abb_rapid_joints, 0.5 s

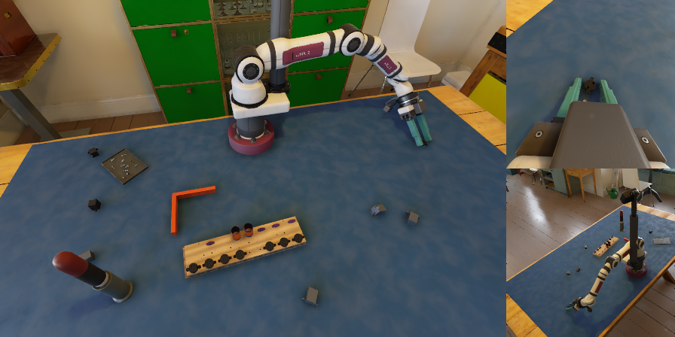R joints -92 78 50 -81 64 95, 153 600 15, 72 25 -64, 34 -94 0, 36. Camera 654 -95 614, -63 9 -77, 18 98 -3
MoveAbsJ [-92.4,78.4,49.8,-80.7,64.3,95.5], vmax, fine, tool0;
g_MoveTo 36.2;

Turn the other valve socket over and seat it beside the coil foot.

MoveAbsJ [-92.4,78.5,49.7,-80.7,64.3,95.4], vmax, fine, tool0;
g_MoveTo 30.2;
